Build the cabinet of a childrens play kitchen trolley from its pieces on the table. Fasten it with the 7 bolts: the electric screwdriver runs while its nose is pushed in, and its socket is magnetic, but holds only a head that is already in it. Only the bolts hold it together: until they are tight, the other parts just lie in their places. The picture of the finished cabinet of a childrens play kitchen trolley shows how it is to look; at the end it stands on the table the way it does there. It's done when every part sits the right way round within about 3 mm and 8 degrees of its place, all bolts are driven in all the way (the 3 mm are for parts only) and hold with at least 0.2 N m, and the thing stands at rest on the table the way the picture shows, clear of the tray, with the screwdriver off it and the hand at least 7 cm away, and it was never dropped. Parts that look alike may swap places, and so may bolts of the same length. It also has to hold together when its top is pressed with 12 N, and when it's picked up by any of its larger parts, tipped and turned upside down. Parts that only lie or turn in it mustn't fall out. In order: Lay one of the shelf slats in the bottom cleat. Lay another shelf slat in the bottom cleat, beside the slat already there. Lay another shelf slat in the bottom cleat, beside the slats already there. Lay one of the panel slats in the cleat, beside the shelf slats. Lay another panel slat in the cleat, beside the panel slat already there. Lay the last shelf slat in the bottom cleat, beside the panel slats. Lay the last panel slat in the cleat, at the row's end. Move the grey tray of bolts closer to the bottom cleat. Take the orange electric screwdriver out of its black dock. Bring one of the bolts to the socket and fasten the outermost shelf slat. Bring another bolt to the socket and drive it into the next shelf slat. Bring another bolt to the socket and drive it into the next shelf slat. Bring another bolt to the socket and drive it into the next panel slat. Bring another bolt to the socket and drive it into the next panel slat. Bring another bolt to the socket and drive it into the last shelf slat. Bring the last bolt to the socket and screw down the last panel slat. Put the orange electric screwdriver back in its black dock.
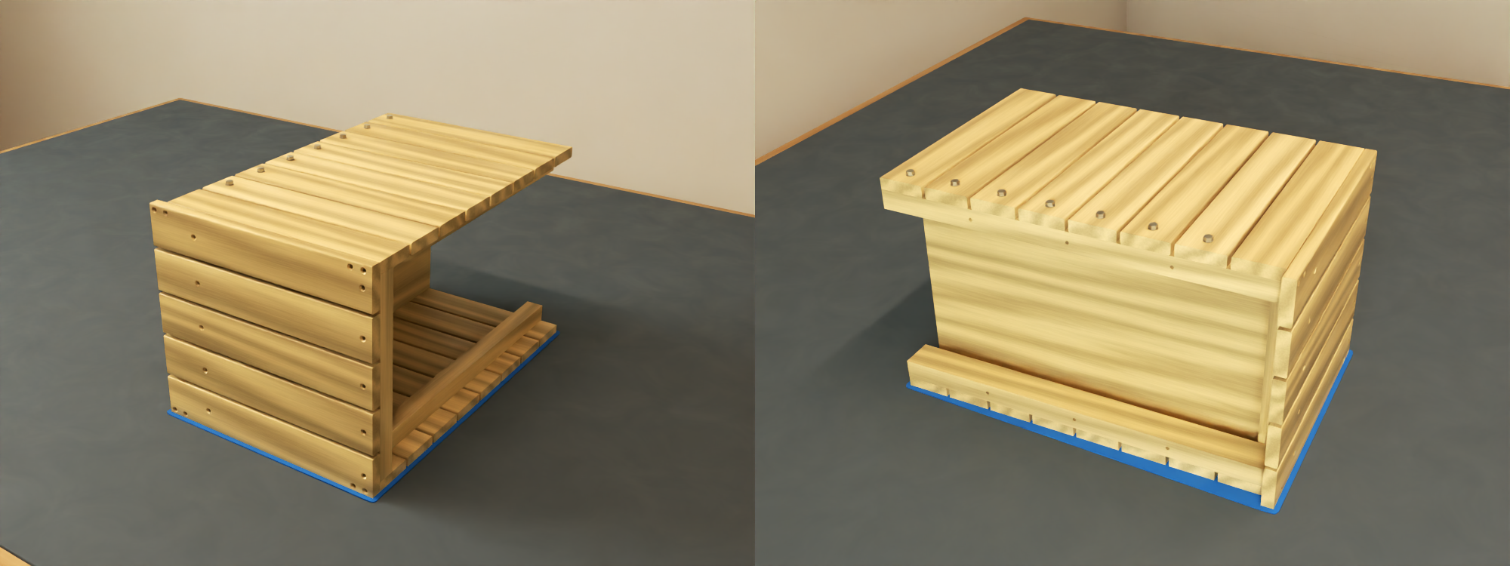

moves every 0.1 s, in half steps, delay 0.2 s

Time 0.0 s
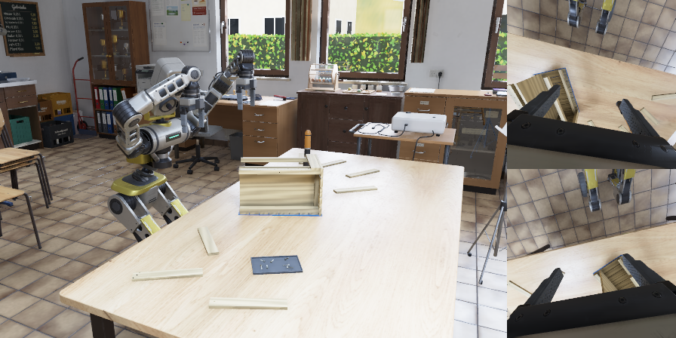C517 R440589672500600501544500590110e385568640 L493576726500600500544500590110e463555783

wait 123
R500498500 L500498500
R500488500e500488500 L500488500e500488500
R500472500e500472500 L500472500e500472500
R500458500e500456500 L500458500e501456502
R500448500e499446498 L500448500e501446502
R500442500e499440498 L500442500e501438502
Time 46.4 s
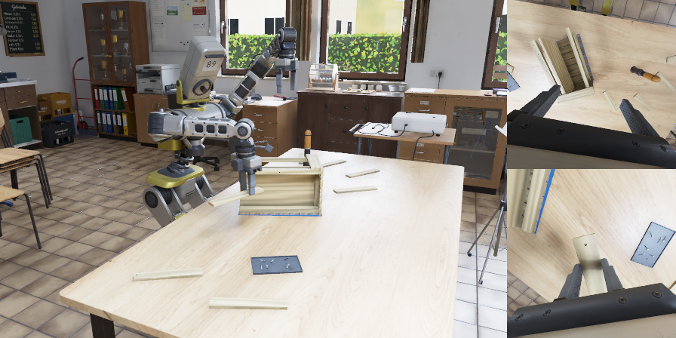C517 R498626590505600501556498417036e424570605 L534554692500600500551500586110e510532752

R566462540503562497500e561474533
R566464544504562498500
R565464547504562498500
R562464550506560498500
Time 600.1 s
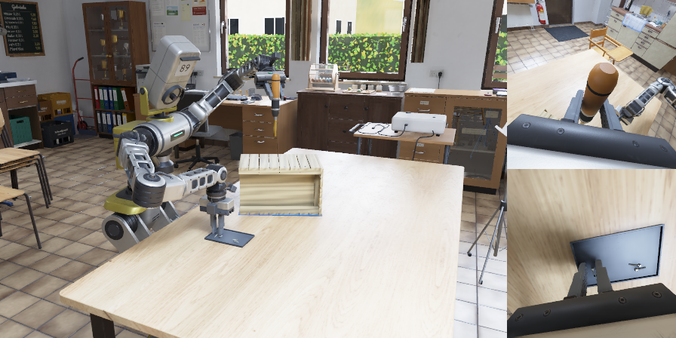C517 R469666592501600500591499459015e426604534 L522553636521551417403499476030e479546743

hold
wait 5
R500500500500500500487
hold
hold
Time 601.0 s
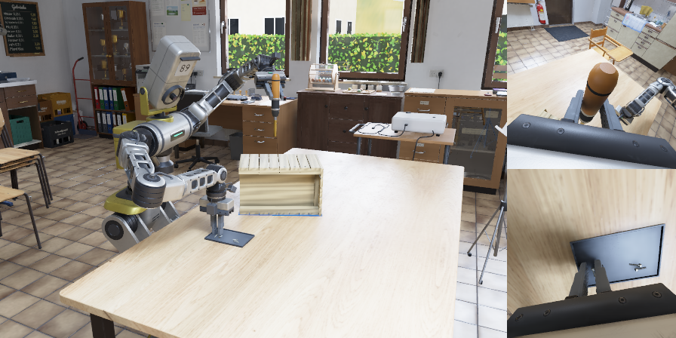C517 R469666592501600500591499459010e426604534 L522553636521551417403499476030e479547743

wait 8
R500498500
R498496501
R494496502
R491500504
R494504500
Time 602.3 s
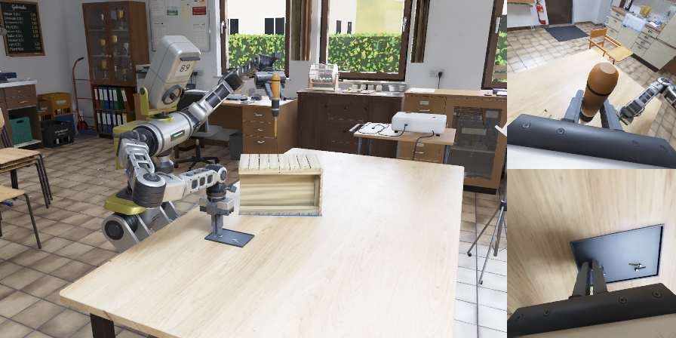C517 R469665592501600500591499459006e426604534 L522553636521551417403499476030e479547743

R497504499500500500514
R500502500
R500502500500500500497
R498502501
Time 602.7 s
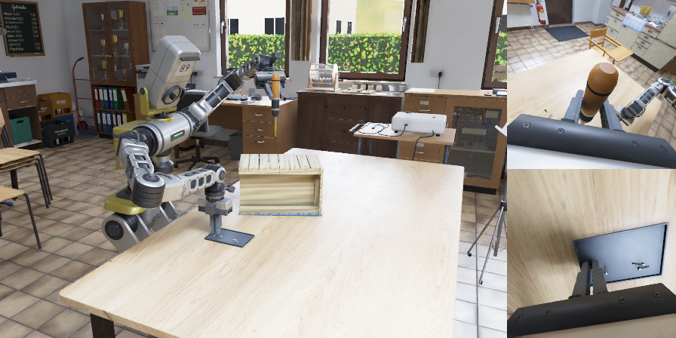C517 R467666592501600500591499459017e426604533 L522553636521551417403499476030e479547743

hold
hold
hold
hold
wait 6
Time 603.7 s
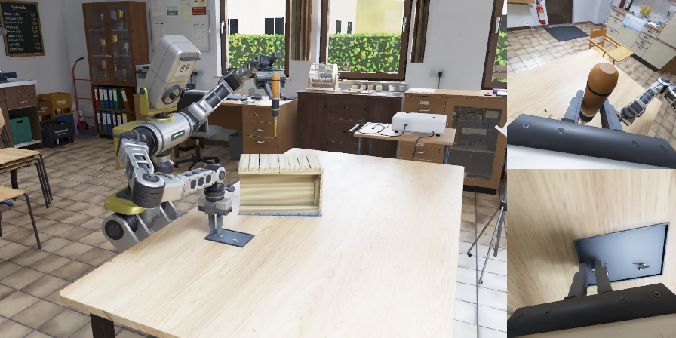C517 R467666592500600500591500459015e426604533 L522553636521551417403499476030e479547743

R502496499
R500488496500500500497
R494480485
R487472475
R484470466
R484472461500500500497
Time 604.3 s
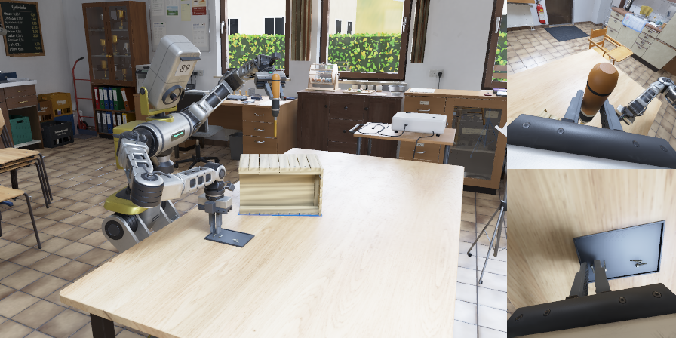C517 R467663591500600500591500459012e424603533 L522553636520551417403499476030e479547743

R486478467500500500506
R491486478
hold
hold
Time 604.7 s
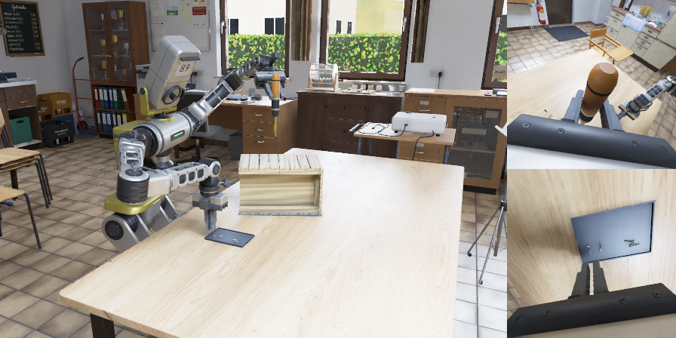C517 R464657583500600500591500459008e416599529 L522553636520551417403499476030e479547743

hold
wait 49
R501502502
R502508506500498500500
R505516511500496500500
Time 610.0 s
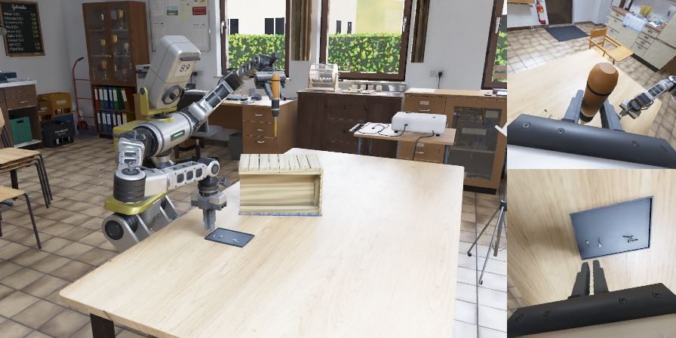C517 R463657582500600500591500459008e415598529 L522553636521551417403499476030e479547743

R507526517500494500500
R508530520500492500500
R509532518500492500500
R507526512
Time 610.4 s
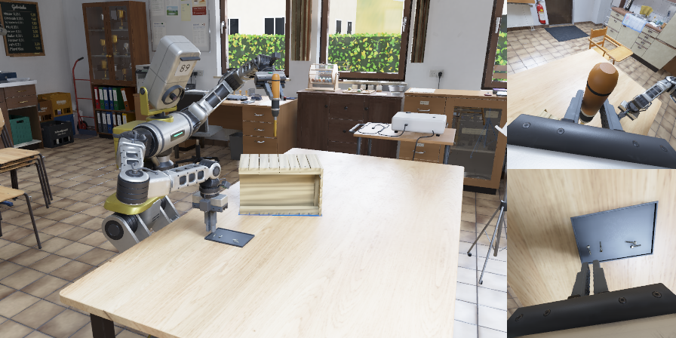C517 R464660584500600500592500462008e417600530 L522553636521551417403499476030e479546743

R502520506
R501512502
R500506500
hold
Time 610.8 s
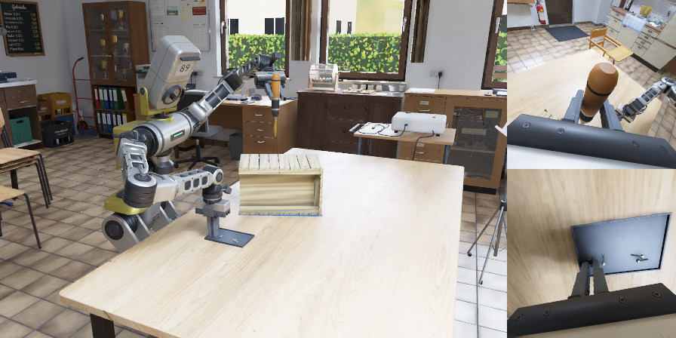C517 R465666587500600500594500465008e421603531 L522553636521551417403499476030e479546743

R498502501
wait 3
R498502501500500500492
hold
hold
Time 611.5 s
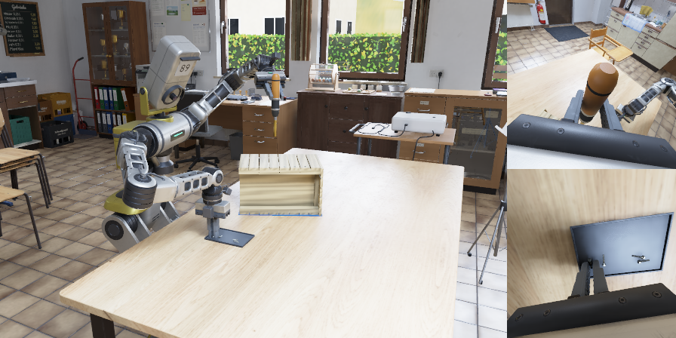C517 R466666587500600500594500465008e420603531 L522553636521551417403499476030e479547743

R500502500
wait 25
R500500500
R500496500
R503484503504500498500
R511468511506502493500
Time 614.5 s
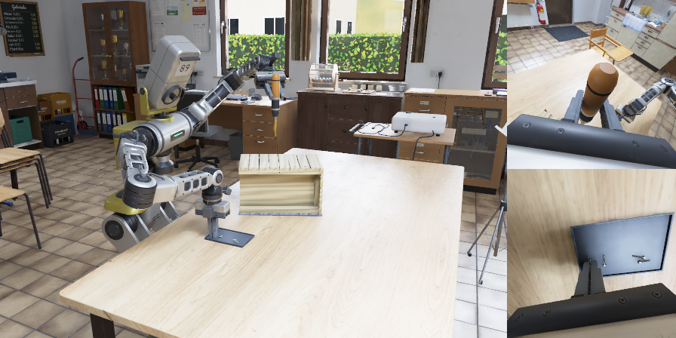C517 R465666587500600500594500465002e420603531 L522553636521551417403499476030e479547743

R522456521514506486500
R535446533522510480500e489480494
R547438546530512473500
R557434554536514468500 L500500500
